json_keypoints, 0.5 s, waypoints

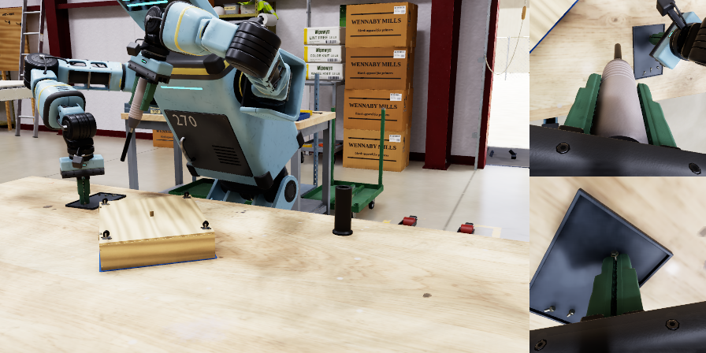R 427 -141 776, -4 -8 -100, 90 -44 0, 2. L 370 54 1049, 19 -29 -94, -4 -96 29, 33. Base. Camera 1254 1145 1168, -77 -60 -22, -61 79 -1
{"right": {"points": [431.4, -130.8, 895.4, 417.2, -135.7, 775.8, 436.8, -145.4, 775.9]}, "left": {"points": [347.9, 88.5, 1161.9, 369.3, 28.1, 1057.1, 371.3, 78.9, 1041.6]}, "base": [0.0, 0.0, 0.000]}

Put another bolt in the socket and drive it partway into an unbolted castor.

{"right": {"points": [429.8, -129.3, 908.0, 416.6, -134.4, 788.5, 434.5, -143.3, 788.5]}, "left": {"points": [347.5, 88.3, 1163.6, 369.6, 43.4, 1054.1, 370.4, 63.1, 1048.1]}}
